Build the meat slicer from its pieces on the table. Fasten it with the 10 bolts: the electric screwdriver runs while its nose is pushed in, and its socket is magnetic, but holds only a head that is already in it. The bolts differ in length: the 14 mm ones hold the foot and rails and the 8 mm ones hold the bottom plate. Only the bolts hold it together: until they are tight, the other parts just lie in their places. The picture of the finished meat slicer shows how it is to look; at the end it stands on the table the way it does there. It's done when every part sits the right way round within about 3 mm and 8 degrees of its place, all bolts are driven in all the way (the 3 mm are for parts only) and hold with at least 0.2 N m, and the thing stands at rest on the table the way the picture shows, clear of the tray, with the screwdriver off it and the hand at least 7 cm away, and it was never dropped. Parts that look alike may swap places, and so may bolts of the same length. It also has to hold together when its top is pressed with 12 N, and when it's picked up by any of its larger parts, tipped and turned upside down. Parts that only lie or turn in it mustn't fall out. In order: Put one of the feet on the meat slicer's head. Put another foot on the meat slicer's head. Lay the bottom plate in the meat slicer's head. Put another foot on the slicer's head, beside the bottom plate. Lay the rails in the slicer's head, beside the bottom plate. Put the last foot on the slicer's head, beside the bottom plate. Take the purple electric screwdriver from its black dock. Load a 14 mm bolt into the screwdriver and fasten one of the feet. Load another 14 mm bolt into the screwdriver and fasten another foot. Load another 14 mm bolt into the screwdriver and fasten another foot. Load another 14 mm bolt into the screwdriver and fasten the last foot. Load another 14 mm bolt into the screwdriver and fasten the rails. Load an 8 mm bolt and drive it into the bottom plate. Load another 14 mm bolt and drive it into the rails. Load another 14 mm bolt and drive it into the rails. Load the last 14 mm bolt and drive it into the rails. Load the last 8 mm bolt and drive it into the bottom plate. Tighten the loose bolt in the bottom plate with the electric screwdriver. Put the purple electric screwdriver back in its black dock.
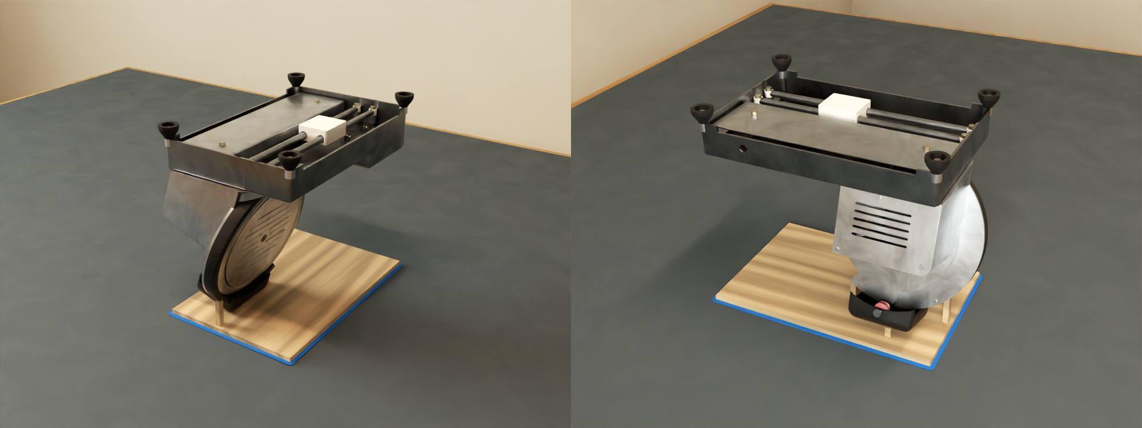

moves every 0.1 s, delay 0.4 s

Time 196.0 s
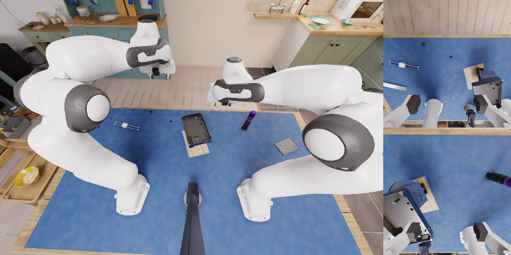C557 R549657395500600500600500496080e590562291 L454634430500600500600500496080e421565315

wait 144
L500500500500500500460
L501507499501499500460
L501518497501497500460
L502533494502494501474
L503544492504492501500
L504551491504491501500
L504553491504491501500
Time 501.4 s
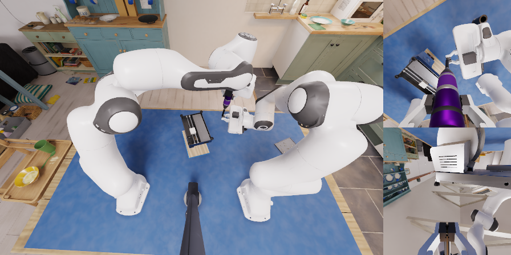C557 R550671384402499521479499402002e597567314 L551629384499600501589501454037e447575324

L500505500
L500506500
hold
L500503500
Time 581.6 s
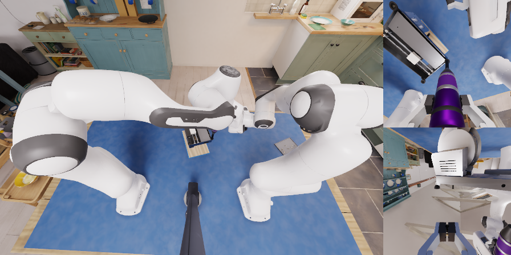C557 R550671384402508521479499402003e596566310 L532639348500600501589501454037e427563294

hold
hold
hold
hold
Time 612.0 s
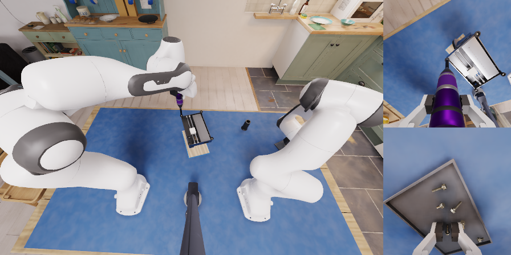C557 R675726359499600500487500401012e623581329 L485635391502600501589499454037e420562291

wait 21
R500500500500500500494
L500498500
L500497500
L500497499
L500498499
hold
L500501500
L500502500
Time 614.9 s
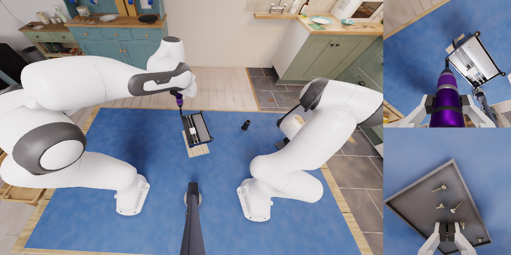C557 R675726359499600500487500401002e623581329 L485635391501600501589499454037e420562291

L500502500
hold
hold
hold
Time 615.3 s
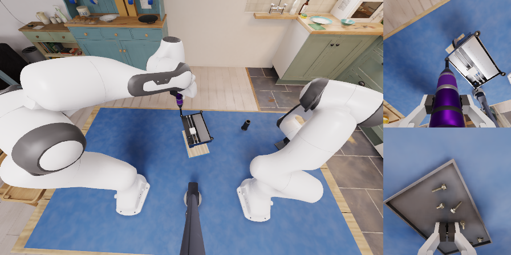C557 R675726359499600500487500401002e623581329 L485635391501600501589499454037e420562291

hold
hold
hold
hold
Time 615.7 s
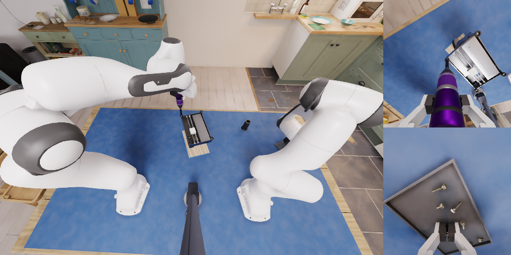C557 R675726359499600500487500401002e623581329 L485635391501600501589499454037e420562291

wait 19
L500500500
L500502501
L500503501
L500502500
L500501500
L500501500
hold
hold
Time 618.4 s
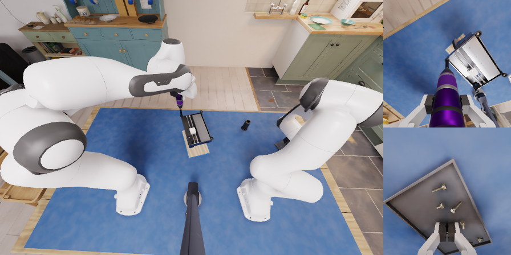C557 R675726359499600500487500401002e623581329 L485637391501600501589499454037e420562292

hold
hold
hold
hold
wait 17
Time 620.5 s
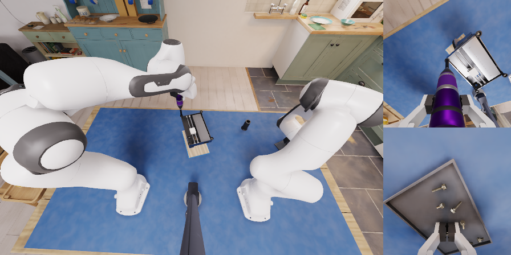C557 R675726359499600500487500401002e623581329 L485637391502600501589499454037e420562292

L500502500
L500503500
L500504500
L500504500
L500504500
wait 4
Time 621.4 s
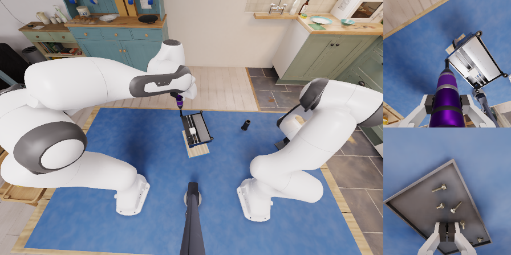C557 R675726359499600500487500401002e623581329 L485637391502600501589499454037e420562292

hold
L500504500
hold
hold
